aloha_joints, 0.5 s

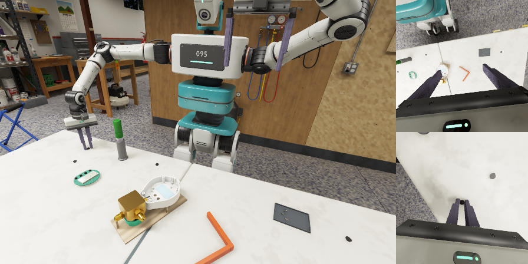R joints 87 79 -125 89 -90 53 -49, 366 -524 14, 0 0 -100, 85 -52 0, 16. L joints 127 47 -85 99 -58 115 -119, 376 229 484, 0 0 -100, 0 100 0, 128. Torso joints 403. Base. Camera 933 280 540, -84 -30 -45, -36 93 4
[2.212, 0.815, -1.491, 1.727, -1.010, 2.011, -2.082, 1.00, 1.527, 1.385, -2.173, 1.549, -1.568, 0.925, -0.860, 0.13, 0.403, 0.000, 0.000, 0.000]

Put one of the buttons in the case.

[2.212, 0.815, -1.491, 1.727, -1.010, 2.011, -2.082, 1.00, 1.527, 1.385, -2.173, 1.548, -1.568, 0.925, -0.860, 0.06, 0.403, 0.000, 0.000, 0.000]
